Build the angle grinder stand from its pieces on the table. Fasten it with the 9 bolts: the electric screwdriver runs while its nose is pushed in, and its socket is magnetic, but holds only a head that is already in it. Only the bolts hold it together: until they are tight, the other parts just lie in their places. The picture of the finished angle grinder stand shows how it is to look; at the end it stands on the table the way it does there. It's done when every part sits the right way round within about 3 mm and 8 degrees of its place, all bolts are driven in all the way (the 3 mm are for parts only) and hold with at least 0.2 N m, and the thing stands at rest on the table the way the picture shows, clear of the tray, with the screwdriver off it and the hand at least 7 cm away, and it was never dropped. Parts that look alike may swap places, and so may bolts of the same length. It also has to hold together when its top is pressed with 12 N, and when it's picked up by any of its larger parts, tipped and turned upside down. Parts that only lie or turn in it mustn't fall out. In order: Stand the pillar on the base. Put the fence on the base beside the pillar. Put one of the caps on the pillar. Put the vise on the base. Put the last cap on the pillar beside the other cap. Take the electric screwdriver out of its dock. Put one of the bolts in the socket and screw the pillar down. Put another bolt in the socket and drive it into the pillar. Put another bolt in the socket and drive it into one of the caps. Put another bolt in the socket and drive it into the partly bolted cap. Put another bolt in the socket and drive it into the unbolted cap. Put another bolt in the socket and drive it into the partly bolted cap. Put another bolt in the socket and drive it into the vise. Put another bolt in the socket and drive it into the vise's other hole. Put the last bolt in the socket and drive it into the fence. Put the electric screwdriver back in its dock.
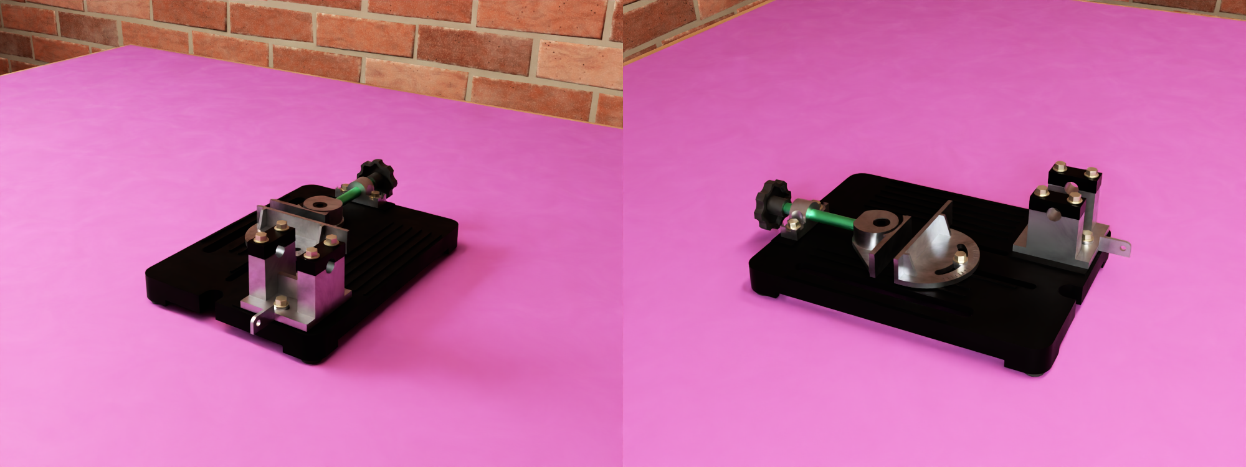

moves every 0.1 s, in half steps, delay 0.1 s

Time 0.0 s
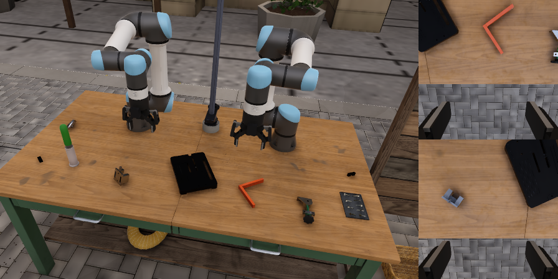C537 R439689515500600500598500482085 L544681480500600500598500482085

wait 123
R497506501500498500474
R491522501497490503500
R481542503496480505500
R474562507495470507500
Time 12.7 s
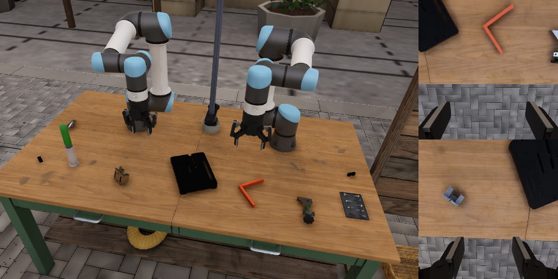C537 R437694515498600498599502489059 L544681480500600500598500482085

R468578509492464510500
R464590509490460513500
R460598508491456516500
R458600507493454517500
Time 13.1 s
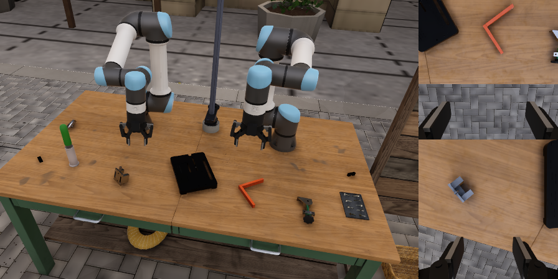C537 R429713517491599492598510519059 L544681480500600500598500482085

R458598507493456517500
R458598507493456517500
R460596508495456517500
R462588508497460518500
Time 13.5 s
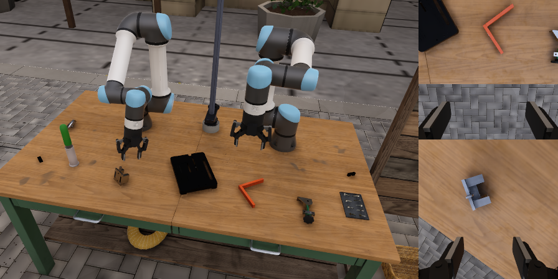C537 R420734518483597484584522549059 L544681480500600500598500482085

R465578507498466516500
R473560504497472514500
R480540503496482509500
R491518501498492506500
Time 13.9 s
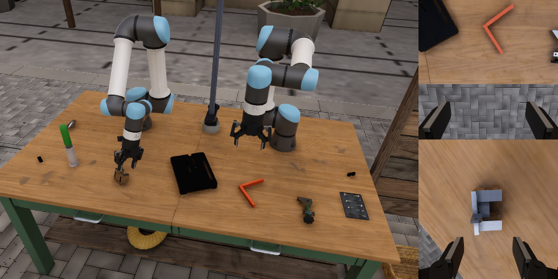C537 R414747520478595479570530565059 L544681480500600500598500482085

hold
R500500500
hold
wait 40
R498508499
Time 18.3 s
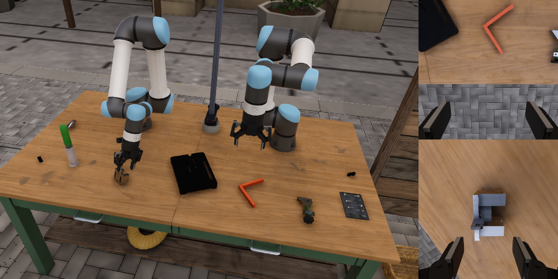C537 R414747520477595479569531565059 L544681480500600500598500482085

R494518498
R491530494
R491540494
R492542493
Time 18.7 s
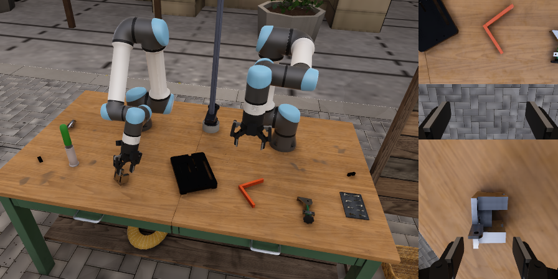C537 R412753519477595479569531566059 L544681480500600500598500482085

R492538493498500499500
R493526495
R495516496
R497510497
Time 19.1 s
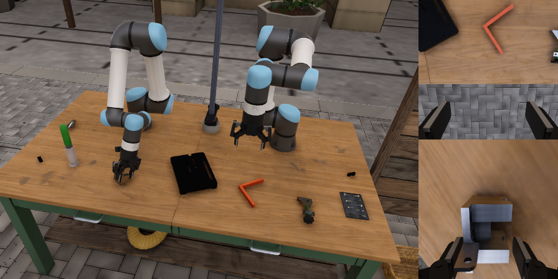C537 R411759518478595478569531565059 L544681480500600500598500482085

R498508499
hold
R500502500
R500500500500500500460
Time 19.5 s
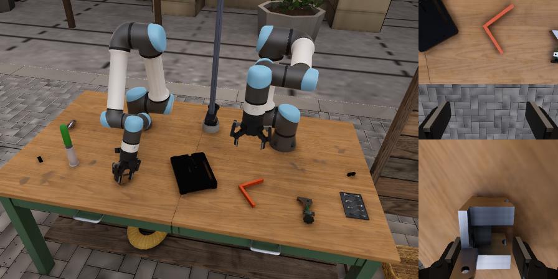C537 R411761517478595478569531565059 L544681480500600500598500482085

R500500500500500500460
R500500500500500500460
R498504499500500500490
R498500499500500500490
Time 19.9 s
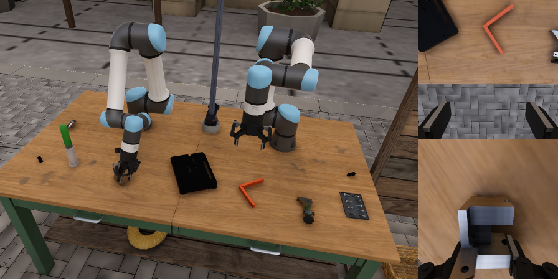C537 R411761517478595478569531565040 L544681480500600500598500482085

R498500499500500500490
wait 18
L497500501500498500473
R502494501 L491504507502492501500
R502484501 L480508513505484504500
